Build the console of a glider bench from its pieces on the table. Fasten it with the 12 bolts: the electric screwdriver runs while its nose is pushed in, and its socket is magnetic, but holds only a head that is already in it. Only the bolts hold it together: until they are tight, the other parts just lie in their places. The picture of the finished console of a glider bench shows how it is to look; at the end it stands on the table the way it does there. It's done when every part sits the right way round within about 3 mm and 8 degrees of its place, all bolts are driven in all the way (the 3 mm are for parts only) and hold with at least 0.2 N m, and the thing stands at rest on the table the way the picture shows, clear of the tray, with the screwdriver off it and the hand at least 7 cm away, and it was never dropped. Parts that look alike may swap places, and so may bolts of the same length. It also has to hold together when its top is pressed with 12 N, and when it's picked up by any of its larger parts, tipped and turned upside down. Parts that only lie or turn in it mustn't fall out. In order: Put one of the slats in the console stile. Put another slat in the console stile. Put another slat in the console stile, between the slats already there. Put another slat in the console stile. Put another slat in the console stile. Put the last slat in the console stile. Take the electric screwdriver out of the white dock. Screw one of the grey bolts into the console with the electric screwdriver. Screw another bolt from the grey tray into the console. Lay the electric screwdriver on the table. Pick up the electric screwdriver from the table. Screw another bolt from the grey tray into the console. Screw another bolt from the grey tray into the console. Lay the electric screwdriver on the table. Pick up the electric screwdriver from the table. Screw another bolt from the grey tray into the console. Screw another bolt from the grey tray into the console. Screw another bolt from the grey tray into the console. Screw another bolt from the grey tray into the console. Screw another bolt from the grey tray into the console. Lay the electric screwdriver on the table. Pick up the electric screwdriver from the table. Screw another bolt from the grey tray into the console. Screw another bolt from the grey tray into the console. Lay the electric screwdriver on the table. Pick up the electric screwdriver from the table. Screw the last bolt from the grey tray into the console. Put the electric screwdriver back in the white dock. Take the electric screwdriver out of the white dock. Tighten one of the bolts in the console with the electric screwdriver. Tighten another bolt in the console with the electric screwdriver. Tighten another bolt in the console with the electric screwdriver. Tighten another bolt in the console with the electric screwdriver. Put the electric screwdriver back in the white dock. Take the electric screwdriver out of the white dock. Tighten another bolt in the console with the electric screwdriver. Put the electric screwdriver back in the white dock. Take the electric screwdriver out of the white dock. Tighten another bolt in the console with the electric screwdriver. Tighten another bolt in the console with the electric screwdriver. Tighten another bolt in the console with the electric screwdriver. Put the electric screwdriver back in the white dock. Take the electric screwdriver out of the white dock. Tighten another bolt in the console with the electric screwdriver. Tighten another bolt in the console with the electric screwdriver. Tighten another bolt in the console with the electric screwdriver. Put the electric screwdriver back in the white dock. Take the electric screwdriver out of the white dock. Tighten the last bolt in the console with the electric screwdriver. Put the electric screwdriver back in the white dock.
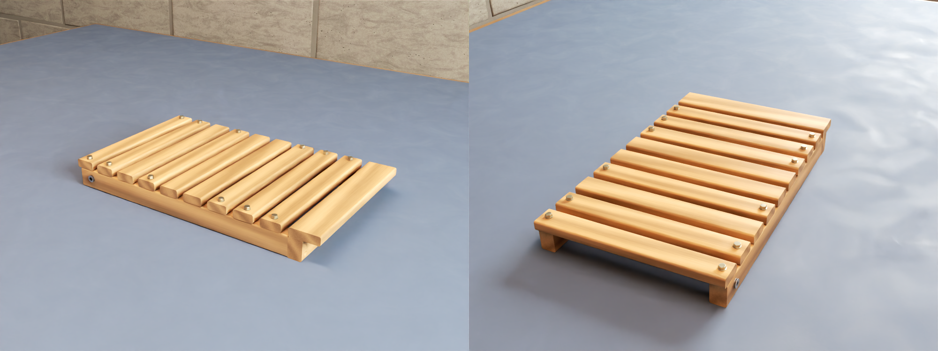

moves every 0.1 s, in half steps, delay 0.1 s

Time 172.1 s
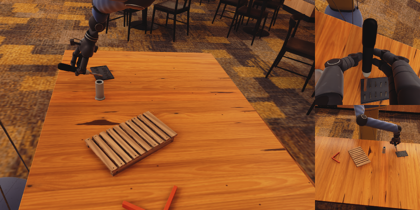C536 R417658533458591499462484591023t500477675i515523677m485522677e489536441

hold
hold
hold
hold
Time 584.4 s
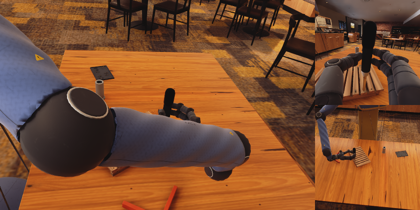C536 R525631426451499587587500549023t500476676i515521677m485520678e476557318

R492494497
R483494492
R483494492
R488496497i500485495
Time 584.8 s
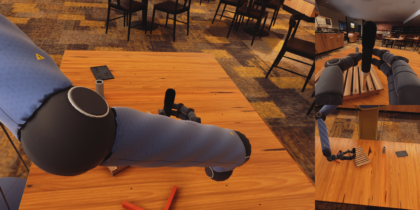C536 R524631425451499587587500549023t500476676i515521677m485521678e475557316

R498496505
R506496515
R506496515
hold
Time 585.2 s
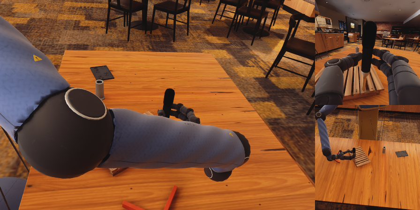C536 R525631426451499587587500549023t500476676i515522678m485521678e476558318

R492494497i500484494
R483494490
R483496490
R488496498500502500500
